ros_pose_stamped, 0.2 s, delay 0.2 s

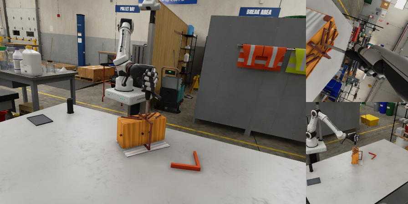R 508 575 300, 68 65 -34, -69 73 1, 0, tips 92 136 113, 31 50 89, 8 51 78, -18 52 68, -42 62 70. Base. Camera 1173 1024 503, -81 -51 -30, -56 82 10
pose: {position: {x: 0.5084, y: 0.5754, z: 0.3003}, orientation: {x: -0.301, y: 0.761, z: 0.215, w: 0.533}}
gripper: {position: 0.0000}
thumb: {thumb_x: 0.0915, thumb_y: 0.1359, thumb_z: 0.1132}
index: {index_x: 0.0309, index_y: 0.0496, index_z: 0.0888}
middle: {middle_x: 0.0080, middle_y: 0.0507, middle_z: 0.0782}
ring: {ring_x: -0.0175, ring_y: 0.0519, ring_z: 0.0677}
little: {little_x: -0.0418, little_y: 0.0621, little_z: 0.0704}
base: {forward: 0.0000, left: 0.0000, turn_left: 0.000}

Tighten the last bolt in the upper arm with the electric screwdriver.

pose: {position: {x: 0.5089, y: 0.5751, z: 0.3028}, orientation: {x: -0.300, y: 0.760, z: 0.216, w: 0.535}}
gripper: {position: 0.0005}
thumb: {thumb_x: 0.0909, thumb_y: 0.1353, thumb_z: 0.1134}
index: {index_x: 0.0311, index_y: 0.0505, index_z: 0.0866}
middle: {middle_x: 0.0077, middle_y: 0.0538, middle_z: 0.0789}
ring: {ring_x: -0.0175, ring_y: 0.0540, ring_z: 0.0657}
little: {little_x: -0.0419, little_y: 0.0630, little_z: 0.0699}
base: {forward: 0.0000, left: 0.0001, turn_left: 0.000}
